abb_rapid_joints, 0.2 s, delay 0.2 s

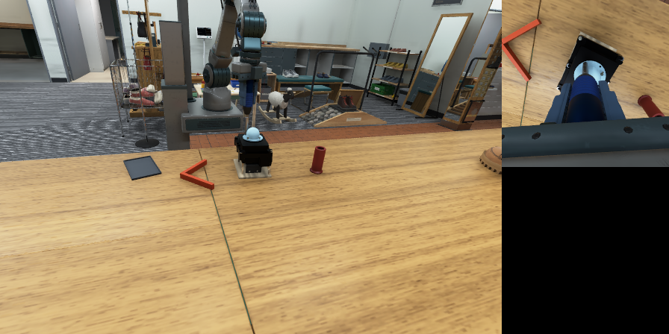R joints 72 22 -22 95 9 65 -30, 71 -503 243, 0 0 -100, 91 41 0, 33. Torso joints 454. Base. Camera -184 -1333 458, 28 84 -47, 95 -29 6
MoveAbsJ [71.7,22.3,-22.0,94.7,8.9,64.7,-30.1], vmax, fine, tool0;
g_MoveTo 33.2;
Set_torso [453.7];
Set_base [0.0,0.0,0.0];

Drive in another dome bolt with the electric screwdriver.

MoveAbsJ [71.7,22.5,-22.0,94.9,8.9,64.4,-30.0], vmax, fine, tool0;
g_MoveTo 0.0;
Set_base [0.1,-0.1,0.0];
